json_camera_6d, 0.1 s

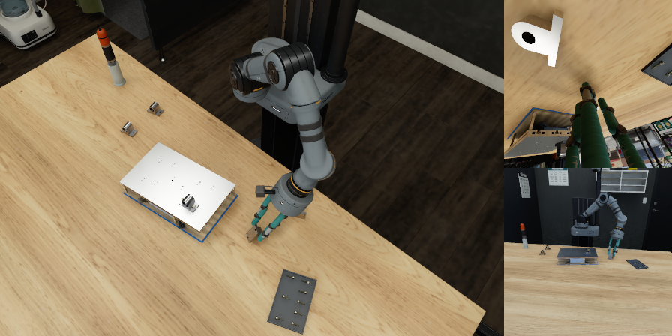R 31 175 1148, -43 62 65, 70 68 -19, 43. Base. Camera 1080, 0 -56 -83
{"arm": {"position": [0.031, 0.175, 1.148], "rotation": [0.565, -0.377, 0.734, 0.704, 0.684, -0.191], "gripper": 0.043}, "base": [0.000, 0.000, 0.000]}

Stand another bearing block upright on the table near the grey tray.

{"arm": {"position": [0.031, 0.175, 1.148], "rotation": [0.565, -0.377, 0.734, 0.705, 0.683, -0.191], "gripper": 0.032}, "base": [0.000, 0.000, 0.000]}
